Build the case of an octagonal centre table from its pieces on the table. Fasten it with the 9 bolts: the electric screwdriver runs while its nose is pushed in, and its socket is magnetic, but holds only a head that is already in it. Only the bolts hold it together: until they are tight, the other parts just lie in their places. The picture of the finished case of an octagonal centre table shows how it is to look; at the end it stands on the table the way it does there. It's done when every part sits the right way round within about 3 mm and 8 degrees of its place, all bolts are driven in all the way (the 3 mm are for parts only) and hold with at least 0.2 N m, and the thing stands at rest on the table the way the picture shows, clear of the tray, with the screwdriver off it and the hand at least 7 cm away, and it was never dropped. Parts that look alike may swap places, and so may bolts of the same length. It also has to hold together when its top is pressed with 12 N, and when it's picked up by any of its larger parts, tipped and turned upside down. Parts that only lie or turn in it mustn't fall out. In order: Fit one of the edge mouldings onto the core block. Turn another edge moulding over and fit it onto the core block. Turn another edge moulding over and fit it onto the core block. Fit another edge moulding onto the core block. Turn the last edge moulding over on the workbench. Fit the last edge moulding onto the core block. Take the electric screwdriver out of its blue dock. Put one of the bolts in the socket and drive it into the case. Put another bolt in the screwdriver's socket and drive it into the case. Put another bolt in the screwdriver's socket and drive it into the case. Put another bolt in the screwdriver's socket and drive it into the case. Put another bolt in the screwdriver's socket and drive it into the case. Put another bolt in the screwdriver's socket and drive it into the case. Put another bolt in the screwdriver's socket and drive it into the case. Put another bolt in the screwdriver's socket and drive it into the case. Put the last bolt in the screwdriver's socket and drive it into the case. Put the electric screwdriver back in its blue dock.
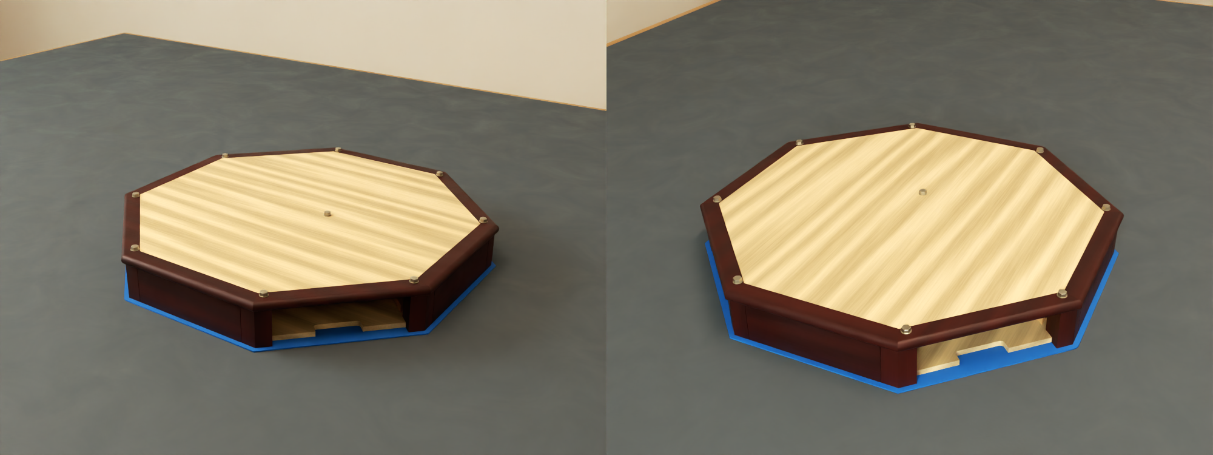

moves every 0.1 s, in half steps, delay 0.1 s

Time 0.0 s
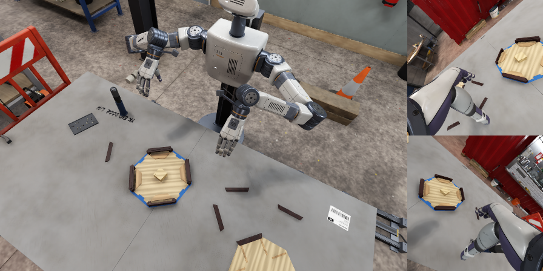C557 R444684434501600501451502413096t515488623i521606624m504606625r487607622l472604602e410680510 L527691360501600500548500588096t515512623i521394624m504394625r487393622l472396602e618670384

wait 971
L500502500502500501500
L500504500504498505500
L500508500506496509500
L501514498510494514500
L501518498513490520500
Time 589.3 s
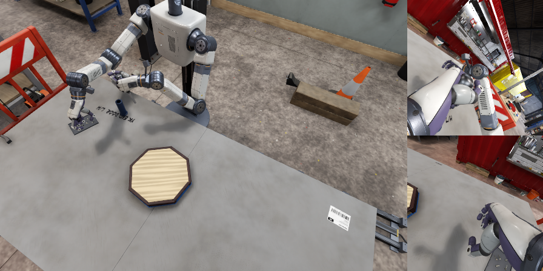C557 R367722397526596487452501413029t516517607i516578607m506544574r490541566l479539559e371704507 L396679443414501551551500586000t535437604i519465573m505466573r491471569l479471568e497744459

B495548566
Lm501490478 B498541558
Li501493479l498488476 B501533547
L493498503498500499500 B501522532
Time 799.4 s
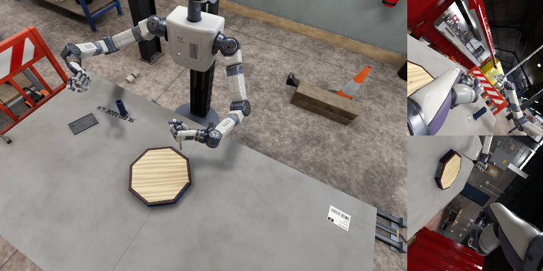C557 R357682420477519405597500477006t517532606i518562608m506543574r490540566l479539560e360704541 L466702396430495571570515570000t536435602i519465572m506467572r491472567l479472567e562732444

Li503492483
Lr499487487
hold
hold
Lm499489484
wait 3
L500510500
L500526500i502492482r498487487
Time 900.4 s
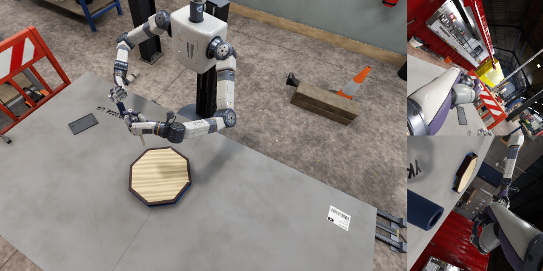C557 R384716437444519419582499443000t518539606i519551608m507545563r490543556l478542551e377716569 L425673382429495571569515571000t537435602i520465572m505466571r491471567l479472567e535716412

L546524408498472499500
L547522406498472499500
L547524406500470500500
L548526409500470500500t498494497e519498500
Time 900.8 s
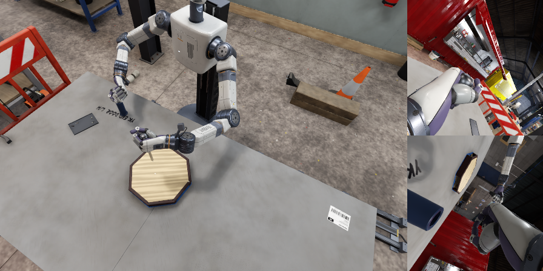C557 R384716437444519419582499443000t518539606i519551608m507545563r490543556l478542551e377716569 L434678362417495555554515583000t537435602i520465572m505466571r491471567l479472567e540716412

L545524413500470500500
L543524413498470499500
L543528413498470499500
L542536415501470498500
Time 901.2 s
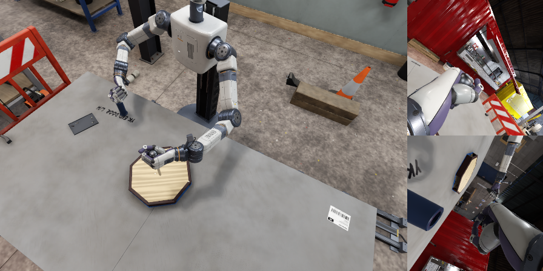C557 R384716437444519420582499443000t518539606i519551608m507545563r490543556l478542551e377716569 L442683344407495537536515592000t537435602i520465572m505466571r491471567l479472567e542717413

L542542415501470498500r498487488
L538550417498470499500
L534548427498472499500
L529546438501476498500
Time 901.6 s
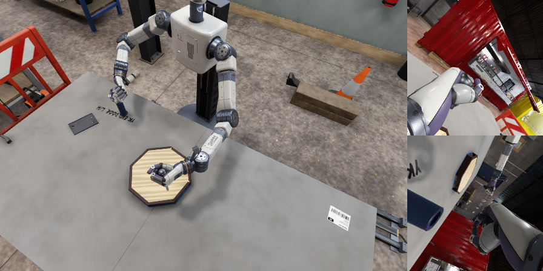C557 R384716437444519420582499443000t518539606i519551608m507545563r490543556l478542551e377716569 L450693326402494518517515597000t537435602i520465572m505466571r491471567l479472567e539718413

L522538455501482498500
L512534474
L504524491498496499500i501492483
hold
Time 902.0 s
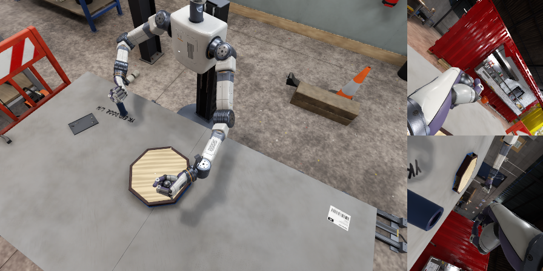C557 R384716437444519420582499443000t518539606i519551608m507545563r490543556l478542551e377716569 L454701317400494508507515599000t537435602i520465572m505466571r491471567l479472567e535718413

L499500502501498498500
hold
L501498503
Lt497495496
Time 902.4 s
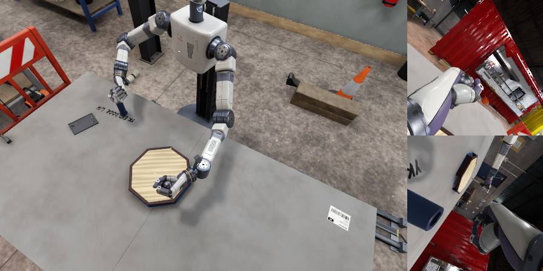C557 R384716437444519420582499443000t518539606i519551608m507545563r490543556l478542551e377716569 L454701317400494507506514599000t537435602i519465572m505466571r491471567l479472567e534719414

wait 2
Li502492483
hold
Lt497495498
hold
